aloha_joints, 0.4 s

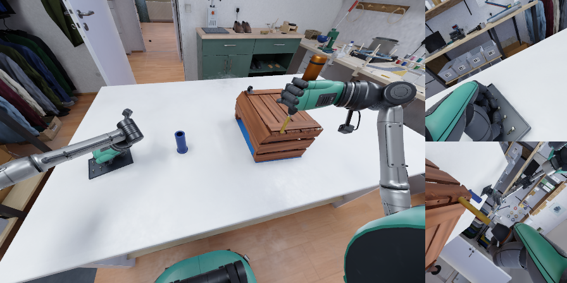R joints 11 39 33 116 105 -76 -134, 503 -324 1040, 96 27 -13, -28 95 -14, 0, tips 34 64 102, 20 39 66, 5 37 66, -9 34 62, -22 32 59. L joints 80 35 -90 83 38 -105 146, 578 267 761, 22 13 -97, 5 -99 -13, 1, tips 17 -35 107, 18 -59 108, 7 -44 74, -10 -40 66, -21 -39 59. Torso joints 198. Base. Head -14 37. Camera 161 -20 1243, 65 -19 -74, -23 -97 4
[1.388, 0.604, -1.575, 1.447, 0.669, -1.840, 2.551, 0.01, 0.017, -0.035, 0.107, 0.018, -0.059, 0.108, 0.007, -0.044, 0.074, -0.010, -0.040, 0.066, -0.021, -0.039, 0.059, 0.200, 0.677, 0.570, 2.027, 1.834, -1.326, -2.347, 0.00, 0.034, 0.064, 0.102, 0.020, 0.039, 0.066, 0.005, 0.037, 0.066, -0.009, 0.034, 0.062, -0.022, 0.032, 0.059, 0.198, 0.000, 0.000, 0.000, -0.240, 0.652]

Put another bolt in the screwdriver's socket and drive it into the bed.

[1.386, 0.602, -1.576, 1.443, 0.668, -1.837, 2.549, 0.02, 0.017, -0.035, 0.107, 0.018, -0.059, 0.108, 0.006, -0.044, 0.074, -0.010, -0.040, 0.065, -0.021, -0.039, 0.059, 0.191, 0.662, 0.569, 2.029, 1.829, -1.321, -2.363, 0.00, 0.034, 0.065, 0.102, 0.021, 0.047, 0.057, 0.006, 0.047, 0.059, -0.011, 0.043, 0.054, -0.022, 0.039, 0.048, 0.197, 0.000, 0.000, 0.000, -0.239, 0.651]
